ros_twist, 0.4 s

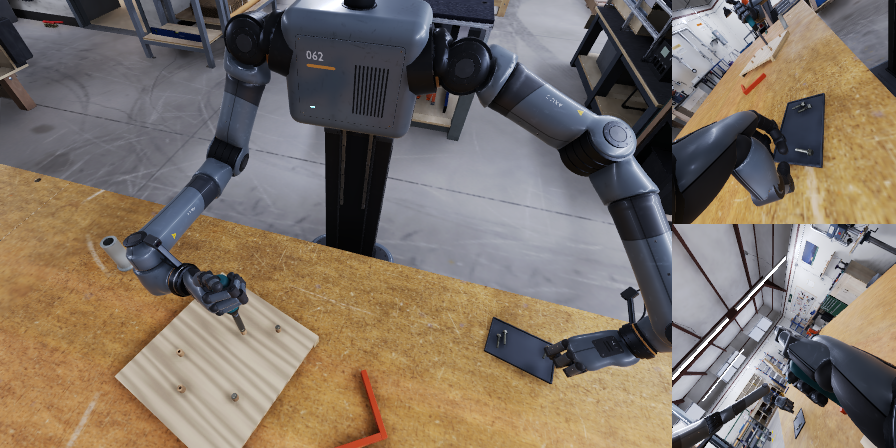R 506 -86 1019, -52 83 22, 86 51 11, 0, tips 69 94 79, 24 44 84, 6 39 79, -12 33 72. L 415 577 794, 0 0 -100, -37 93 0, 2, tips 17 -33 108, 25 -59 109, 6 -44 75, -13 -40 67. Base. Camera 780 136 1542, -63 -15 -76, -25 97 2

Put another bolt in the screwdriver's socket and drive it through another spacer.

right_twist: {linear: {x: 0.002, y: 0.000, z: 0.034}, angular: {x: 0.00, y: 0.00, z: 0.00}}
right_gripper: {position: 0.000}
right_thumb: {thumb_x: 0.000, thumb_y: 0.000, thumb_z: 0.000}
right_index: {index_x: 0.000, index_y: -0.001, index_z: -0.003}
right_middle: {middle_x: 0.000, middle_y: 0.000, middle_z: 0.000}
right_ring: {ring_x: 0.000, ring_y: 0.000, ring_z: 0.000}
left_twist: {linear: {x: 0.000, y: 0.000, z: 0.000}, angular: {x: 0.00, y: 0.00, z: 0.00}}
left_gripper: {position: 0.002}
left_thumb: {thumb_x: 0.000, thumb_y: 0.000, thumb_z: 0.000}
left_index: {index_x: 0.000, index_y: 0.000, index_z: 0.000}
left_middle: {middle_x: 0.000, middle_y: 0.000, middle_z: 0.000}
left_ring: {ring_x: 0.000, ring_y: 0.000, ring_z: 0.000}
cmd_vel: {linear: {x: 0.000, y: 0.000}, angular: {z: 0.000}}
